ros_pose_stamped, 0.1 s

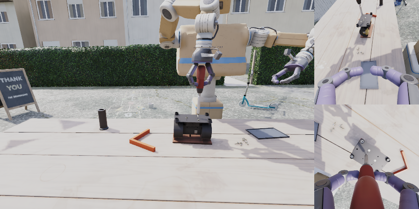R 473 -143 241, 0 -4 -100, 49 -87 3, 23, tips 0 -20 130, 0 19 130. L 371 226 234, 24 -71 -66, -97 -18 -16, 12, tips 0 15 130, 0 -14 130. Base. Camera 1153 -273 366, -96 -6 -28, -6 100 -2
right_pose: {position: {x: 0.4728, y: -0.1425, z: 0.2406}, orientation: {x: 0.967, y: 0.253, z: -0.006, w: 0.018}}
right_gripper: {position: 0.0228}
right_thumb: {thumb_x: 0.0000, thumb_y: -0.0202, thumb_z: 0.1299}
right_index: {index_x: 0.0000, index_y: 0.0192, index_z: 0.1300}
left_pose: {position: {x: 0.3709, y: 0.2258, z: 0.2338}, orientation: {x: 0.679, y: -0.609, z: 0.357, w: 0.201}}
left_gripper: {position: 0.0122}
left_thumb: {thumb_x: 0.0000, thumb_y: 0.0147, thumb_z: 0.1298}
left_index: {index_x: 0.0000, index_y: -0.0141, index_z: 0.1300}
base: {forward: 0.0000, left: 0.0000, turn_left: 0.000}

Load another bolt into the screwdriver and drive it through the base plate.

right_pose: {position: {x: 0.4727, y: -0.1425, z: 0.2414}, orientation: {x: 0.967, y: 0.253, z: -0.006, w: 0.018}}
right_gripper: {position: 0.0081}
right_thumb: {thumb_x: 0.0000, thumb_y: -0.0062, thumb_z: 0.1226}
right_index: {index_x: 0.0000, index_y: -0.0027, index_z: 0.1174}
left_pose: {position: {x: 0.3708, y: 0.2257, z: 0.2338}, orientation: {x: 0.679, y: -0.610, z: 0.356, w: 0.200}}
left_index: {index_x: 0.0000, index_y: -0.0134, index_z: 0.1306}
